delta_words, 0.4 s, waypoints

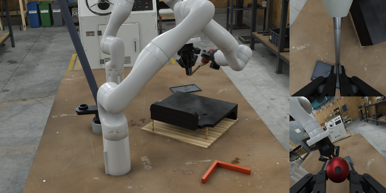R 279 571 1823, -26 26 93, 89 43 13, 37. L 196 675 1940, 11 97 -21, -82 -3 -57, 2. Camera 814, -2 38 92, 100 4 0

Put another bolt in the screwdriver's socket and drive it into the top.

R right 1 near 1 tipaway 0 close 10 L near 2 tipaway 1 ccw 2 tipright 2 close 1
